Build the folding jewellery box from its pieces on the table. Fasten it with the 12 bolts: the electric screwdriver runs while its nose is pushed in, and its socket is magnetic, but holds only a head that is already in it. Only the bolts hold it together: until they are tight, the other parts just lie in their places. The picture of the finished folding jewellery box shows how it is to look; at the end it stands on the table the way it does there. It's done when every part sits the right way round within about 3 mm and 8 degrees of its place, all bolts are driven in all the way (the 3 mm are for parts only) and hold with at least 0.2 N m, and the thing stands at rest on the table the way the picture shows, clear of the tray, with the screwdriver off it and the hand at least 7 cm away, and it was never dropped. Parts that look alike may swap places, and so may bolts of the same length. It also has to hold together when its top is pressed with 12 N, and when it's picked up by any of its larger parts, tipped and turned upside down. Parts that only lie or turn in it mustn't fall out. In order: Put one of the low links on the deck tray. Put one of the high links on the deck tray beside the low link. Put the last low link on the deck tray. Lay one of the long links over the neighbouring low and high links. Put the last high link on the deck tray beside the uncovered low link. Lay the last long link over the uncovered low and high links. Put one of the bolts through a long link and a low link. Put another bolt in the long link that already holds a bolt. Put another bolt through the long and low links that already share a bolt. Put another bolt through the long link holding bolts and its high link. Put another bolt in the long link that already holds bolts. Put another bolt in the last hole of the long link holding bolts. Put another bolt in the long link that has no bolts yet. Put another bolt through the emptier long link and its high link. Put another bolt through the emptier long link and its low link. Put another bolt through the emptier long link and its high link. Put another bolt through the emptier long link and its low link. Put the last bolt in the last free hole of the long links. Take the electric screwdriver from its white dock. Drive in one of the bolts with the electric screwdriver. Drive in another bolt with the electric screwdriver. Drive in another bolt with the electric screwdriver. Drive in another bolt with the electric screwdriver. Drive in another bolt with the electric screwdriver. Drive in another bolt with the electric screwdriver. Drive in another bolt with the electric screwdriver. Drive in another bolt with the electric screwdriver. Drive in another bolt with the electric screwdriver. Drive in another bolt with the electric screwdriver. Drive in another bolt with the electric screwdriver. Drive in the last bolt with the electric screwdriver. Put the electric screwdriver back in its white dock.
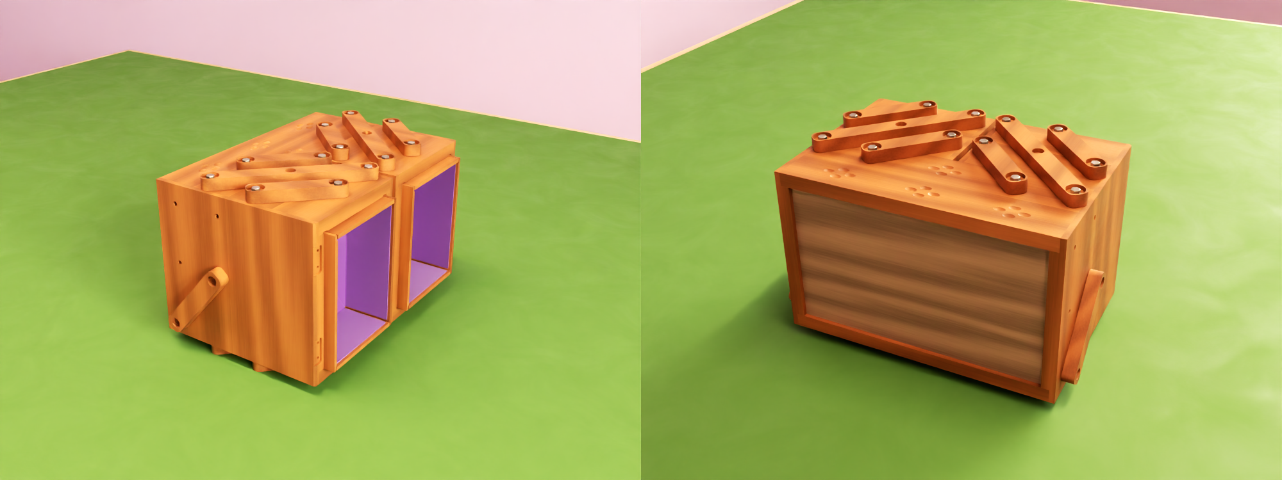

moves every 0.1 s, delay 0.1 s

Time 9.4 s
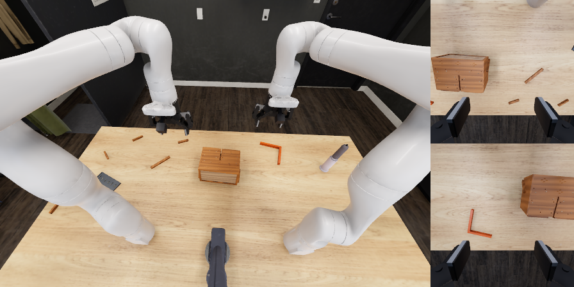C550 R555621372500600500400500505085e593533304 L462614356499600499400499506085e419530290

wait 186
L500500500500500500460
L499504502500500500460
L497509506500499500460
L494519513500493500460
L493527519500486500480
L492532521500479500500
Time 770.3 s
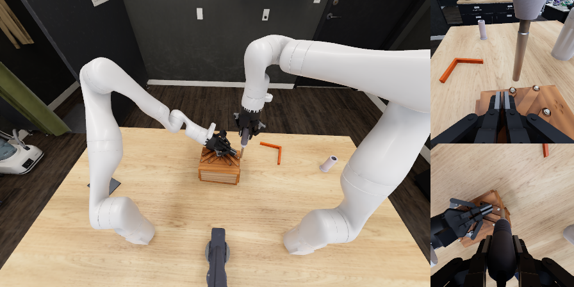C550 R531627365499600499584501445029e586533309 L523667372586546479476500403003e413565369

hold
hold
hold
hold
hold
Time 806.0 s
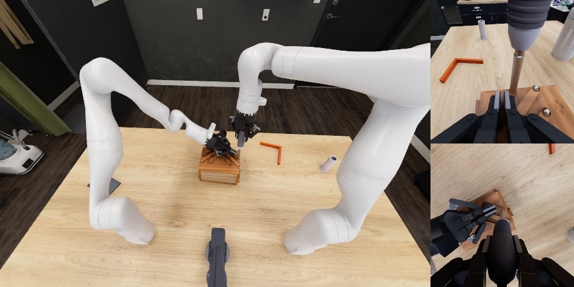C550 R528632366499600498584499445029e585535315 L523667372586546479476500403005e413565369

R499501501
R499496502
R499492502 L500498500
R499490501 L500495500
R499487499 L500492500
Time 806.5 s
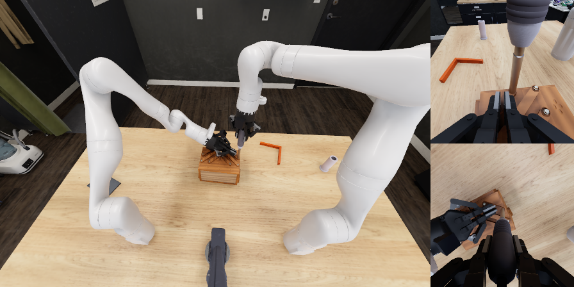C550 R528630367499600499584500445029e585535314 L523666372586546479476500403005e414564368

R499489496 L499491498
R496493490 L496493492
R489495481 L493496484e496492491
R488499478 L492501483
R492500484 L493506487
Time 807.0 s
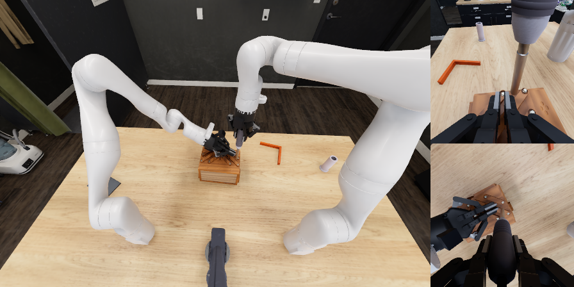C550 R524627360499600500584501445029e584534309 L521663367586547479476500403005e412561365

R496500491 L495509493
L499507497
L499506500
L499505500
hold
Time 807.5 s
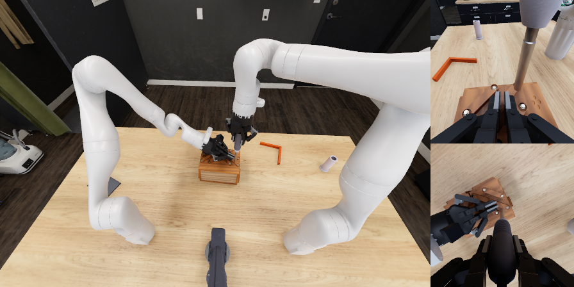C550 R523627358499600499584501445029e584533308 L519667365586546479476500403004e411563367

L500502500
hold
R500499500
hold
hold
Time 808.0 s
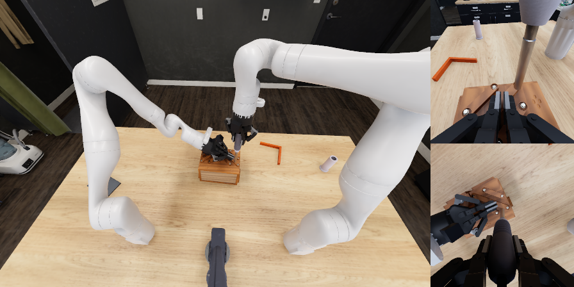C550 R523627358499600499584501445029e584533308 L519667365586546479476500403003e410563367

hold
hold
hold
hold
hold
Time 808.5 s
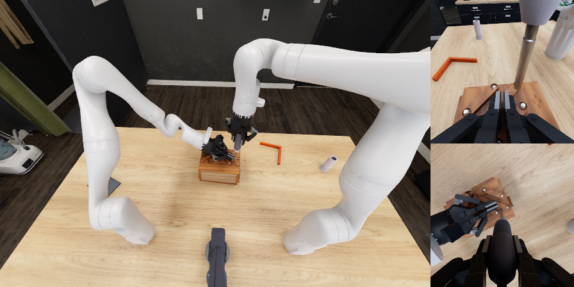C550 R523627358499600499584501445029e584533308 L519667365586546479476500403003e410563367

hold
hold
hold
hold
hold
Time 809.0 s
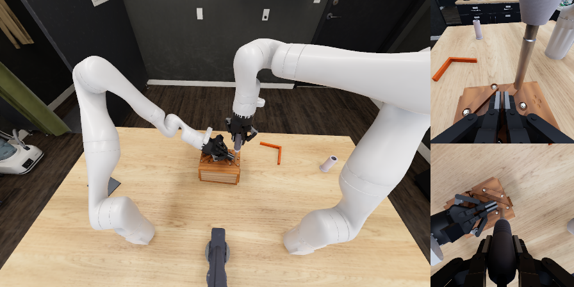C550 R523627358499600499584501445029e584533308 L519667365586546479476500403003e410563367

hold
hold
hold
hold
hold
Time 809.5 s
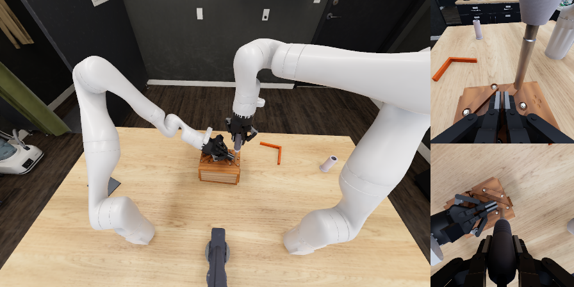C550 R523627358499600499584501445029e584533308 L519667365586546479476500403003e410563367

hold
hold
hold
hold
hold
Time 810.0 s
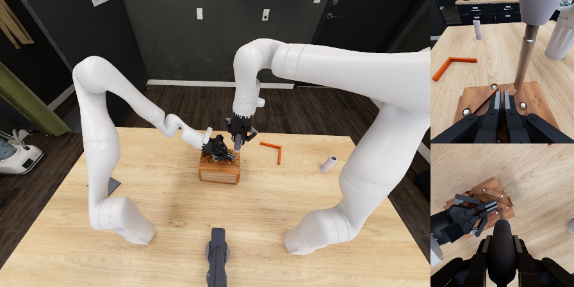C550 R523627358499600499584501445029e584533308 L519667365586546479476500403003e410563367

hold
hold
hold
hold
hold
hold
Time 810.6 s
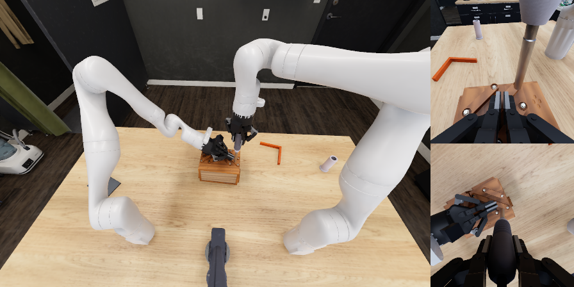C550 R523627358499600499584501445029e584533308 L519667365586546479476500403003e410563367

hold
hold
hold
hold
hold
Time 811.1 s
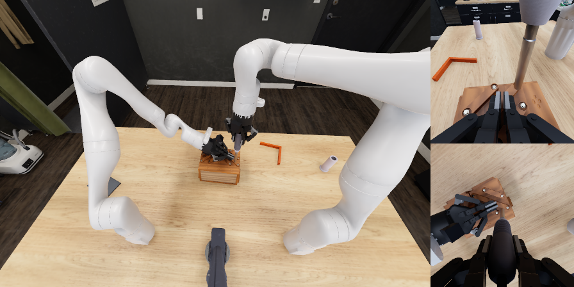C550 R523627358499600499584501445029e584533308 L519667365586546479476500403003e410563367

hold
hold
hold
hold
hold
hold
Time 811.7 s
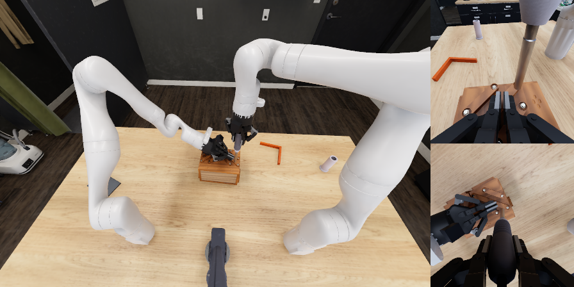C550 R523627358499600499584501445029e584533308 L519667365586546479476500403003e410563367

hold
hold
hold
hold
hold
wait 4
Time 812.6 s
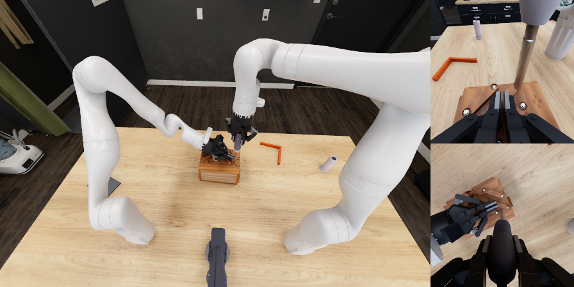C550 R523627358499600499584501445029e584533308 L519667365586546479476500403003e411563367

hold
hold
hold
hold
hold
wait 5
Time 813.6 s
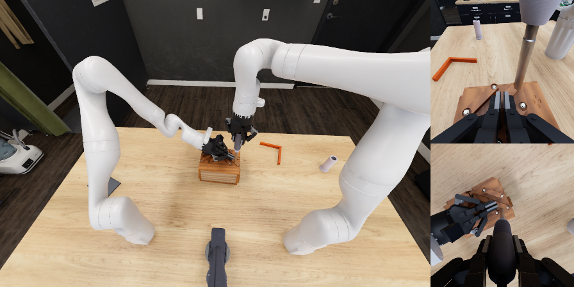C550 R523627358499600499584501445029e584533308 L519667365586546479476500403003e411563367

hold
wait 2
R503500499
R505501499
R507502498
R508502498
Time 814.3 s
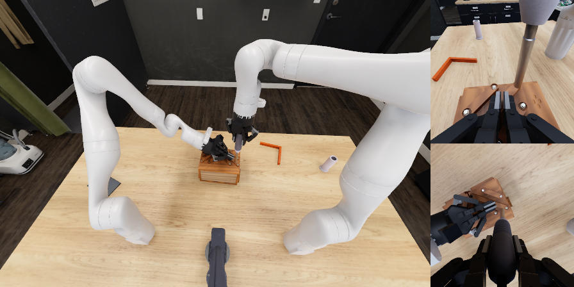C550 R524627357499600499584501445029e585533307 L519667365586546479476500403003e410563367

R506502498
R504503499
R502503500
R501502501
R500502500
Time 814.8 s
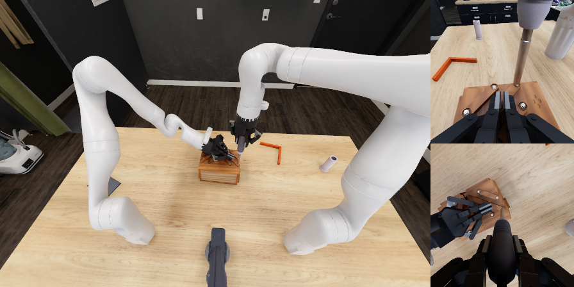C550 R527629357499600499584501445029e585532305 L519667365586546479476500403003e410563367

R500503500
R500503499
R501504499
hold
R501504500
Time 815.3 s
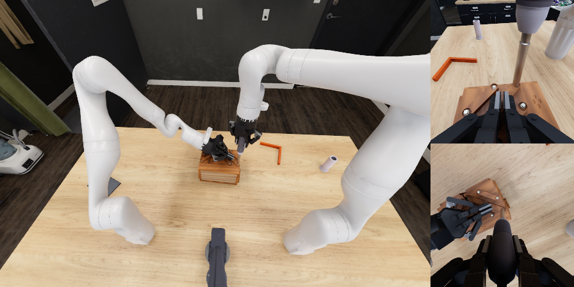C550 R527630357499600500584501445029e585532305 L519667365586546479476500403003e411563367

hold
R500505500
R500505499
R500505499
hold
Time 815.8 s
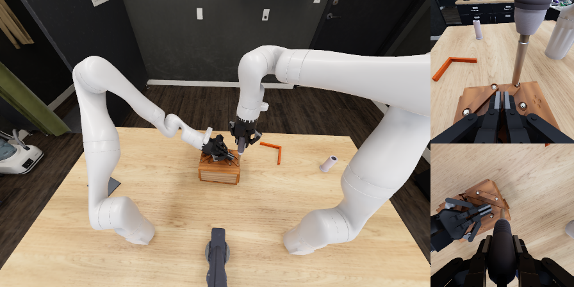C550 R527631357500600500584500445029e585533306 L519667365586546479476500403003e411563367

R497504500
hold
R499505500
hold
hold
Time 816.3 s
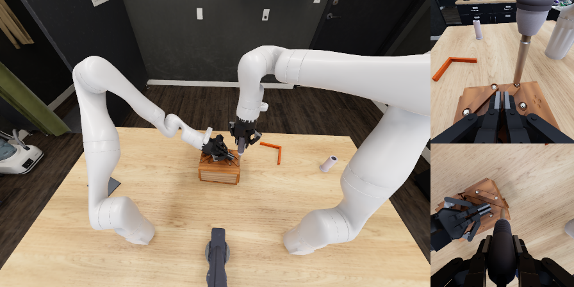C550 R527631356500600499584500445029e585533306 L519667365586546479476500403003e411563367

hold
hold
hold
hold
hold
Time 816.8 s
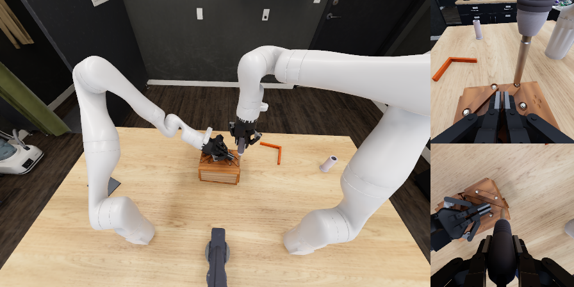C550 R527631356500600499584500445029e585533306 L519667365586546479476500403003e411563367

hold
hold
hold
hold
hold
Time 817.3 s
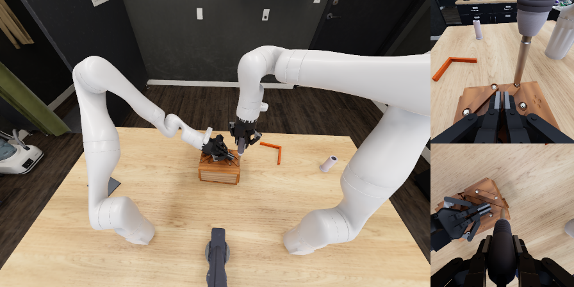C550 R527631356500600499584500445029e585533306 L519667365586546479476500403003e411564367

hold
hold
hold
hold
R499505501
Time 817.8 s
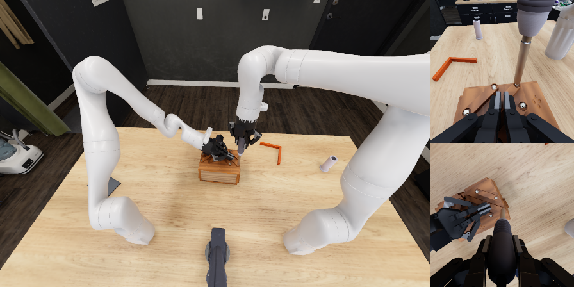C550 R527631356499600498584500446029e585533306 L519667365586546479476500403003e411564367

R500505501
hold
hold
hold
hold
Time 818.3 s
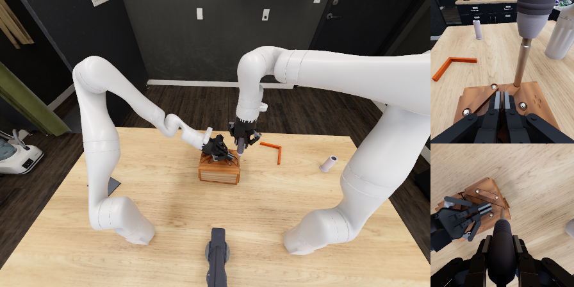C550 R527631357499600498584500445029e585533307 L519667365586546479476500403003e411564367

hold
hold
hold
hold
hold
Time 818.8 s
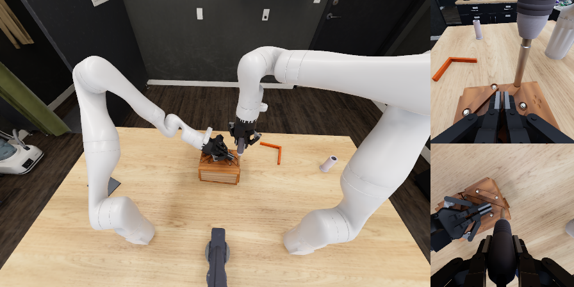C550 R527631357499600498584500445029e585533307 L519667365586546479476500403003e410564367

hold
hold
hold
hold
R500503500
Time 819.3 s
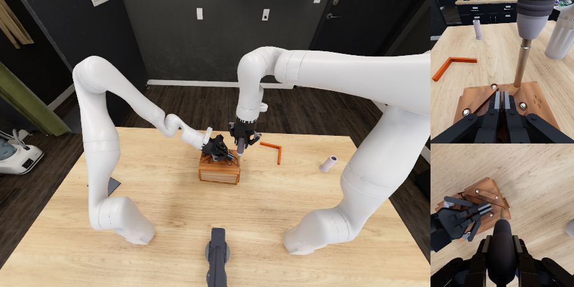C550 R527631357499600498584500445029e585533307 L519667365586546479476500403003e411564367

hold
hold
hold
R500504501
R501504500
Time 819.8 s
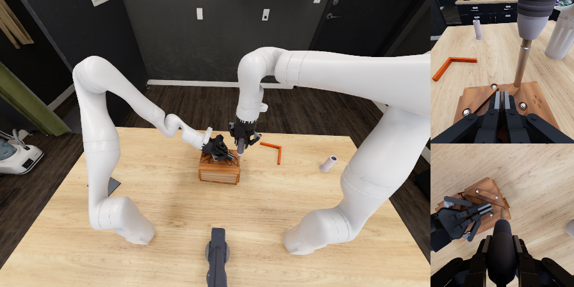C550 R527631356499600499584500445029e585533307 L519667365586546479476500403003e411563367

hold
R500503500
hold
hold
hold
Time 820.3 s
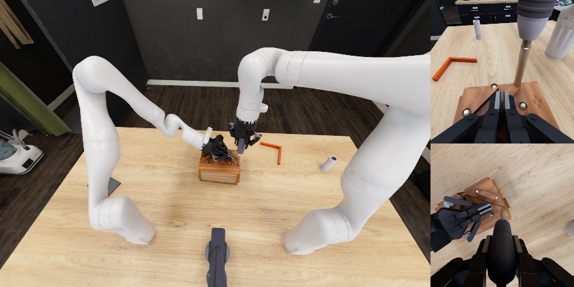C550 R527632356499600499584500445029e585533306 L519667365586546479476500403003e411564367

R501504501
hold
R500504501
hold
R500504500
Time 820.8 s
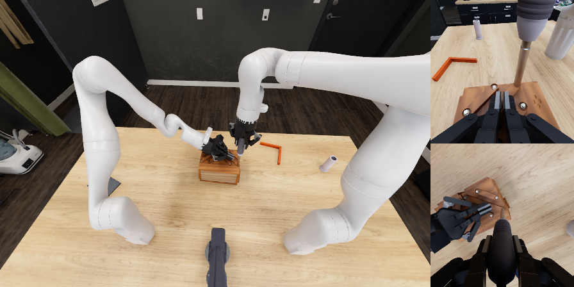C550 R527632356499600499584500445029e585533307 L519667365586546479476500403003e411564367

hold
R501504500
hold
R501504501
hold
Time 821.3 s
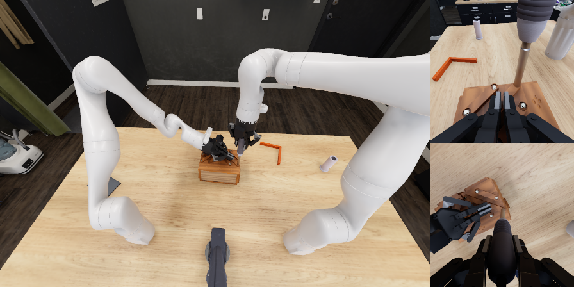C550 R527632356499600499584500445029e585533306 L519667365586546479476500403003e411564367

hold
R500504500
hold
R500504500
hold
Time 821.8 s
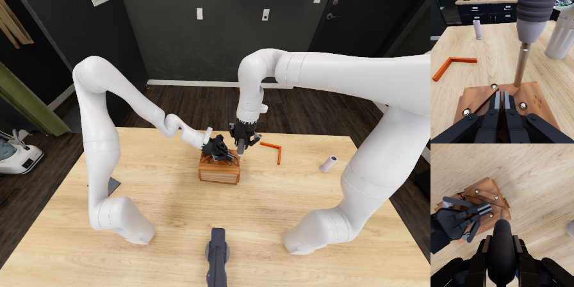C550 R527632356499600499584500445029e585533306 L519667365586546479476500403003e411564367

hold
hold
hold
hold
hold
